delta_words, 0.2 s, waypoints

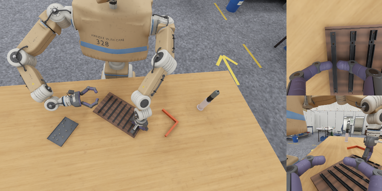R -168 743 406, 96 0 28, 28 0 -96, 34, tips 0 -25 131, 0 25 131. L 77 867 270, 0 100 1, -86 0 51, 8, tips 0 13 130, 0 -11 131. Base. Camera 1637, 11 86 49, 99 -12 0

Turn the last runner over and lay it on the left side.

R right 0 tipaway 0 open 1i500500500 L right 0 open 4t500502500i500498500
